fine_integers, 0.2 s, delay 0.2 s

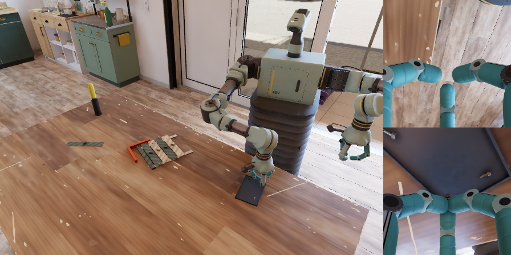R 484 5 29, -7 5 -100, -94 -34 5, 0, tips 0 -7 133, 7 4 133, -7 4 134. L 369 296 173, 0 -1 -100, -88 -47 0, 15, tips 0 15 132, 13 -8 133, -14 -8 133. Base. Camera 1307 92 844, -74 -38 -56, -44 90 -3
48376,488,2867,-25610,18086,1366,0,0,-710,13318,740,441,13309,-652,448,13350,36884,29583,17291,26892,-16193,91,1491,0,1530,13231,1342,-758,13261,-1372,-755,13285,0,0,0

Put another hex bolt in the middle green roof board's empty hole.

48595,-2885,4905,-26552,16535,1317,0,0,-450,13188,443,242,13088,-367,141,13129,36880,29589,17291,26890,-16192,90,1491,0,1529,13231,1342,-758,13261,-1371,-756,13285,-8,-12,-2
